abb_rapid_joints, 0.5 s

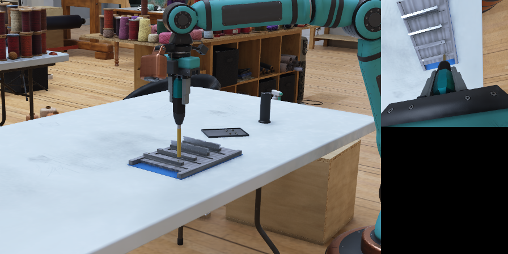R joints -46 15 80 0 85 -41, 583 541 209, -1 -1 -100, -100 5 1, 33. Base. Camera -409 1958 572, 54 -80 -25, -83 -56 2
MoveAbsJ [-46.2,15.2,80.1,-0.1,84.6,-40.7], vmax, fine, tool0;
g_MoveTo 33.4;
Set_base [0.0,0.0,0.0];

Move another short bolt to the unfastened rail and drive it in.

MoveAbsJ [-46.3,15.4,80.5,0.0,84.1,-40.7], vmax, fine, tool0;
g_MoveTo 0.4;
Set_base [0.1,-0.1,0.0];
